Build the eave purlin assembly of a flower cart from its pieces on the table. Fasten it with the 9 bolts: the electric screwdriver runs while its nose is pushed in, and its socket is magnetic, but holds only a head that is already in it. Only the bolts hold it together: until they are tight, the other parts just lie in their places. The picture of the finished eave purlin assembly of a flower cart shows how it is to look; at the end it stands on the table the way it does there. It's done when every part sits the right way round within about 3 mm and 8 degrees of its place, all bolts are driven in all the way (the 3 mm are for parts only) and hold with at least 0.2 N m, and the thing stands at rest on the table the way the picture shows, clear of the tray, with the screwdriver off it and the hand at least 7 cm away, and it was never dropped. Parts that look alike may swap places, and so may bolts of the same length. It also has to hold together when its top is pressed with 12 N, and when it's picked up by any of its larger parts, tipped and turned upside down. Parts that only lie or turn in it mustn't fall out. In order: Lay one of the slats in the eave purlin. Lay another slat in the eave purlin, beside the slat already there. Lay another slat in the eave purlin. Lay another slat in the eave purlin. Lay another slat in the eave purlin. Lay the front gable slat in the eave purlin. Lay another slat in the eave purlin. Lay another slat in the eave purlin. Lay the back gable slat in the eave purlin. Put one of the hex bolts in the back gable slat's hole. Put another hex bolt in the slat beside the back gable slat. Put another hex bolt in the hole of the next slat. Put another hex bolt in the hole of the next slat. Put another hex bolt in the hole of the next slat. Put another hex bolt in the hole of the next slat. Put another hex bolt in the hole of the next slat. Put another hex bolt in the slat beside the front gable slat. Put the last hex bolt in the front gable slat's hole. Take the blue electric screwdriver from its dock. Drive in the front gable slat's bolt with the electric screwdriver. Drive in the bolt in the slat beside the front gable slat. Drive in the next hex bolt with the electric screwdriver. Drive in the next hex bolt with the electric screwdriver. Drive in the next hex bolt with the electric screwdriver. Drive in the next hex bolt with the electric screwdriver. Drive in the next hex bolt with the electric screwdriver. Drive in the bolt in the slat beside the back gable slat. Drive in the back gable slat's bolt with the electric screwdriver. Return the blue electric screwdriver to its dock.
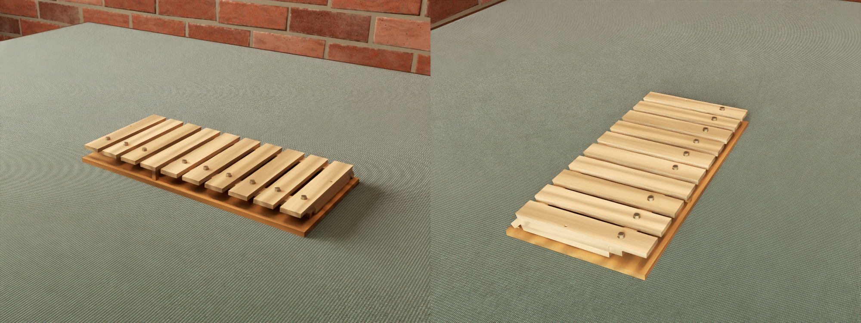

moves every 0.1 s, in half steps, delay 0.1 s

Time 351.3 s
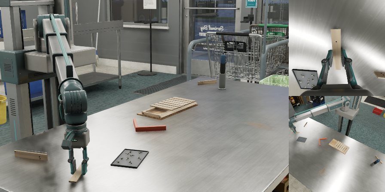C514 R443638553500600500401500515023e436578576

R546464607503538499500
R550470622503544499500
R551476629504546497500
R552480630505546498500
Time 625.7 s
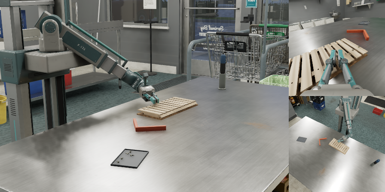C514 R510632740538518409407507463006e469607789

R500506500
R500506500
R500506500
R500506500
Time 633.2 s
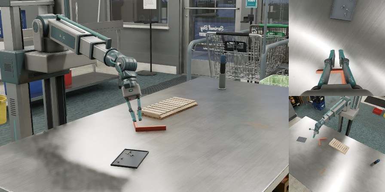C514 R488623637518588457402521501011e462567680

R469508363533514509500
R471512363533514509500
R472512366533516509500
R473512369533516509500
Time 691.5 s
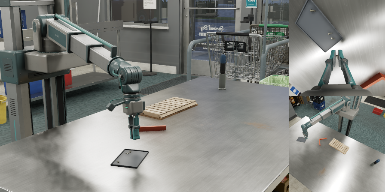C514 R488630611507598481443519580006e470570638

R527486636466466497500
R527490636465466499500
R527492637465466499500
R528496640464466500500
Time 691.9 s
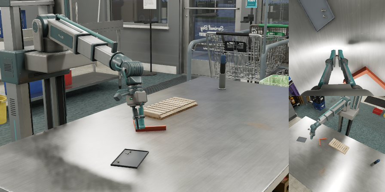C514 R492628633514593465430534563006e469570668

R530498639463468502500
R534500636462468504500
R536500633462468504500
R535496633462470506500
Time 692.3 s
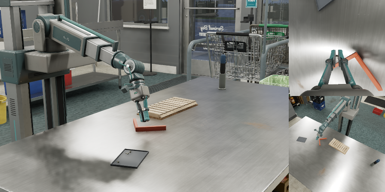C514 R497628655520584450420543541006e468572696

R533496634462470506500
R532496636461472508500
R531496637462472510500
R532494636461474512500
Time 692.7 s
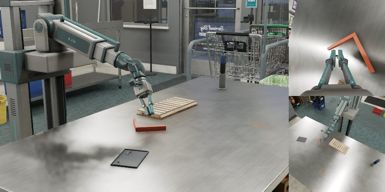C514 R503627677526572436413546517006e467577722

R530492635461476512500
R531494633458476513500
R529496632458478513500
R528498634457480515500
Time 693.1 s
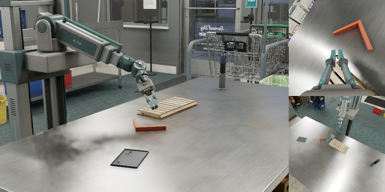C514 R508626699531559425409541495006e468582745

R528500634457482515500
R528500634458482517500
R529504632458484517500
R532508631457486519500
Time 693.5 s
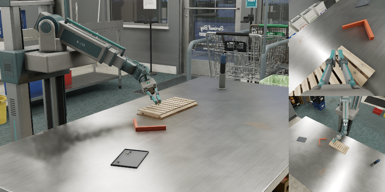C514 R512626720535542416407530477006e470589767

R532512627458488517500
R528514620460490518500
R524516607465492516500
R519518589473496514500
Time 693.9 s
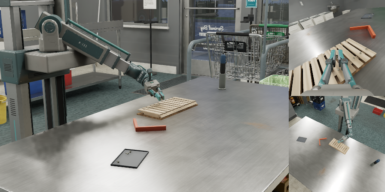C514 R517628741537526411407514465006e474599786

R515520565480498510500
R509518540
R506514521494500504500
R503508508
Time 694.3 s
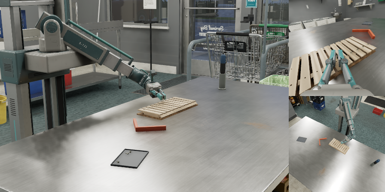C514 R519631752538517409407505462006e477606798

hold
hold
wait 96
R500504500
R502508501
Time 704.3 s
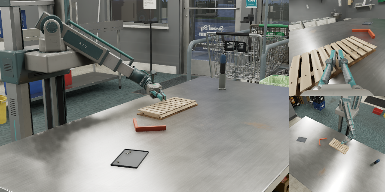C514 R520631752538517409407504463006e478608799

R502510501
R502508501
R500506500
R501506498
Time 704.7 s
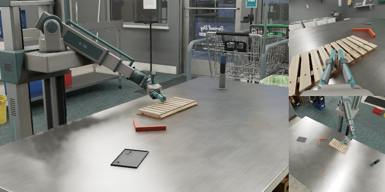C514 R520632752538517409407504463006e478609799

R501506498
R502506501
R500500500
hold
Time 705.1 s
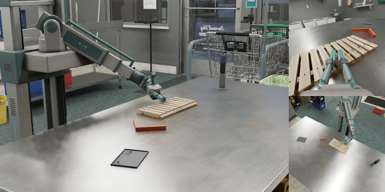C514 R520633752538517409407504463006e478609799

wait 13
R502500501
hold
R502498501
hold
hold
R500502500
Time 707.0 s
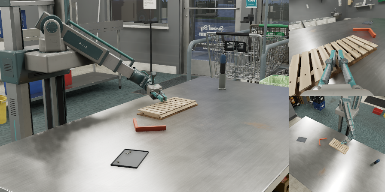C514 R520633752538517409407504463006e478609799

hold
R502504501
R502504501
R499506502
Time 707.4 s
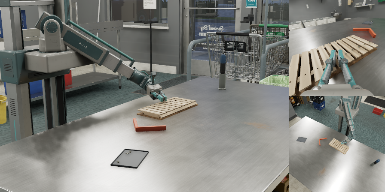C514 R520633752537517409407504463006e479609799

R499508502
R500508500
R500506500
R500506500
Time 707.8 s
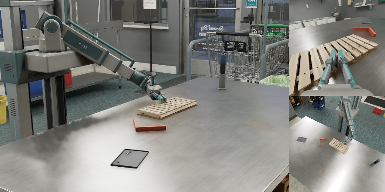C514 R520634752537517409407504463006e479610799

hold
R500502500500500500508
hold
hold
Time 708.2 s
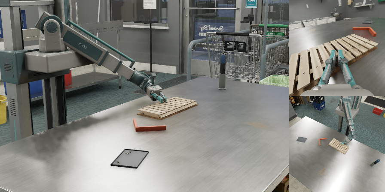C514 R520635752538517409407504463010e479611799

hold
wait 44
R501496498
R502482496501500498500
R501468489503500493500
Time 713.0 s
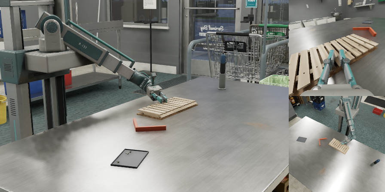C514 R520634752538517409407504463014e479611799

R494462471516504477500
R487464449527510458500
R482470431539514443500
R478476422542518436500
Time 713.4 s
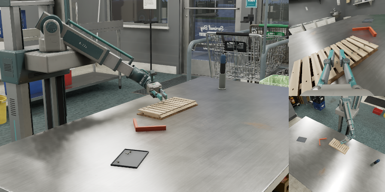C514 R520629749538519409408516465014e477605796

R478482418544520432500
R476484417545522431500
R474488416545524431500
R472490415547526431500
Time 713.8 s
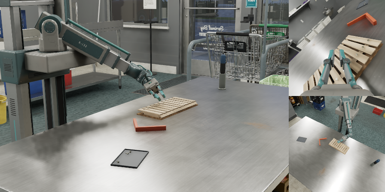C514 R516626736537528411418555483014e474597784

R471492413547528431500
R474494412546528433500
R476494413546530433500
R477492415545532435500
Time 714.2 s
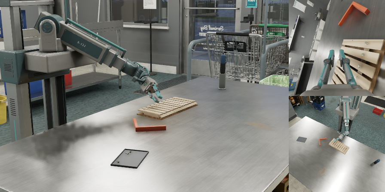C514 R512625722536537414444582512014e469591771

R477492415545534435500
R477492415544536437497
R478496413544538437507
R478498413544540437500
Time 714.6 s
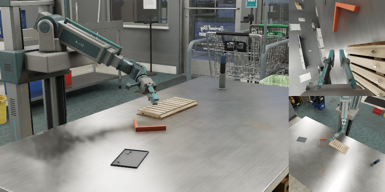C514 R508624708536545418481589541014e466586759

R478498413543542439500
R478496413543544439500
R477496415544546441500
R476496417544546441500
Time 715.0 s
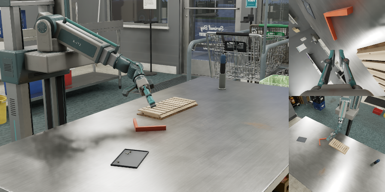C514 R505623694534553422522576561011e464582745

R476494417543548443500
R477494415541548444500
R479498414541550447500
R480500413541552447500
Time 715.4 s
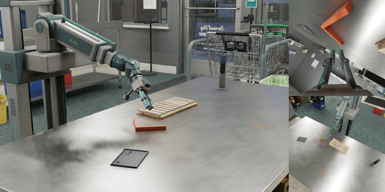C514 R501622680533560427560546566011e461578732

R478502412541554447500
R477502411541556449500
R477502411540556450500
R477502411540558450500
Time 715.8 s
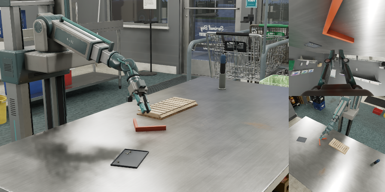C514 R497622666531567433586510550011e460576718

R477500411539560452500
R476500413541562453500
R475500414540562455500
R475500414539562457500
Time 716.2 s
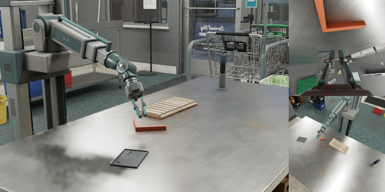C514 R494623652529574439596477518011e459573702

R477500415538564458500
R477500415537566460500
R478500413537566460500
R478502413536568462500
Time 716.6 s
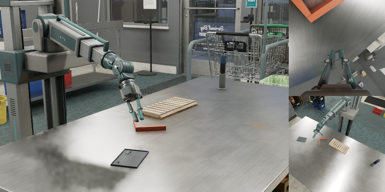C514 R490623638527580446587455478011e458571687

R477502415535568464500
R478502418536570466500
R478502418536570466500
R478504418535572468500
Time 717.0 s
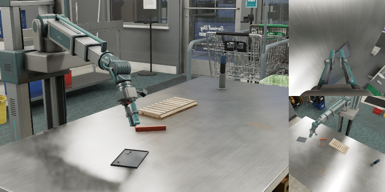C514 R486623624525585453560448439011e457569671

R475502414535572470500
R475502414534574472500
R473504414533574474500
R472508415532576475500
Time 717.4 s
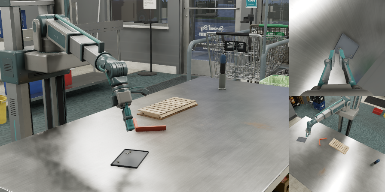C514 R482623611523589461521456413011e456568654

R472512415532576475500
R475512414531578477500
R476512413530578479500
R478510413531578482500
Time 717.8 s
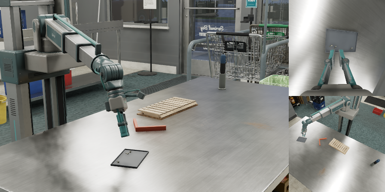C514 R478625597520593468477473407011e454568637

R480510417529574485500
R482512422527568486500
R485514435520556490500
R487514449517546493500
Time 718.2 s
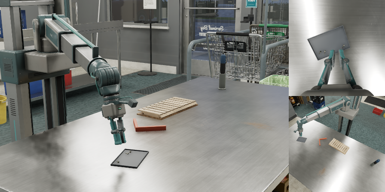C514 R474627584518595476439491422011e454568620

R489514468512532495500
R492512480506520496500
hold
hold
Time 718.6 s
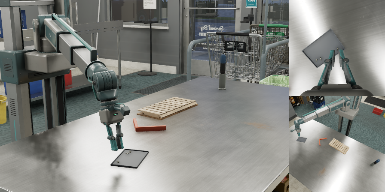C514 R472629577517597480423500436011e453570611

hold
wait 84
R504510497
R507522495
R509536491
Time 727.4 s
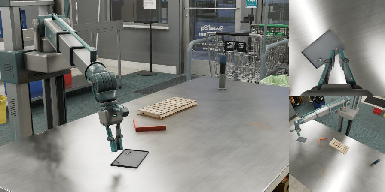C514 R472630576517597480422500437011e453571610

R510542489
R507542490
R504538495
R503530499
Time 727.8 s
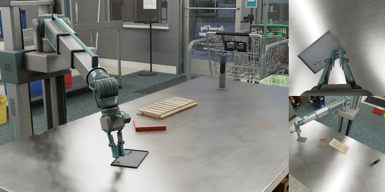C514 R474636575517597480422500437011e454576609

R502520501
R500512500
hold
hold
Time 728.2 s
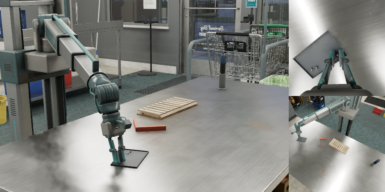C514 R474640575517597480422500437011e455579608

R500502500499500502496
hold
hold
hold
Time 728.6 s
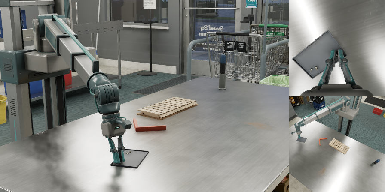C514 R474640575516597479422499437007e455580609

hold
R502500501500492500500
R503500504500482500500
R504498506500472500500
R503498508500468500500
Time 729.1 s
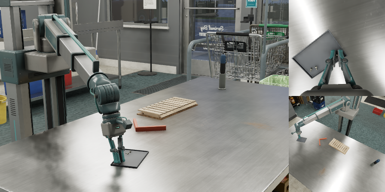C514 R474640575516597480424499435007e455580609

R503498508500468500500
R503500508501468498500
R502500505500474500500
R501502503500484500504
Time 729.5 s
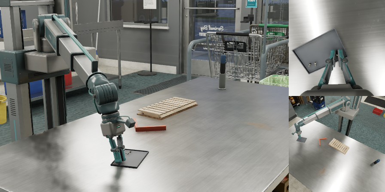C514 R475640576520597483437499422006e453579608

hold
hold
hold
R500500500
